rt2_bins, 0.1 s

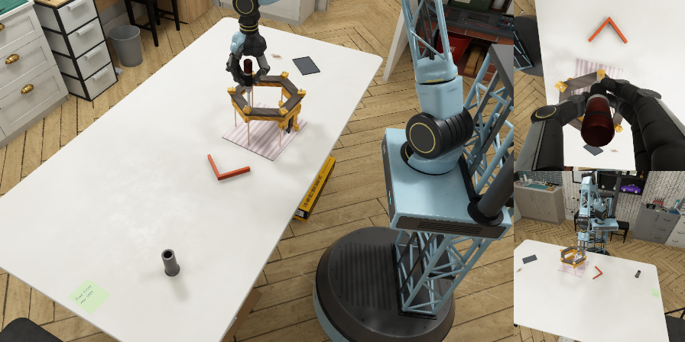R 647 -258 338, 1 1 -100, 96 -28 1, 16, tips 0 -24 174, 30 10 176, 0 16 177, -30 95 176. Base. Camera 464 934 1154, 9 -67 -73, -99 -13 0

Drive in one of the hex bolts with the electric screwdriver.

0 128 128 128 128 128 128 253 128 128 128 128 128 128 128 128 128 128 128 128 128 128 128
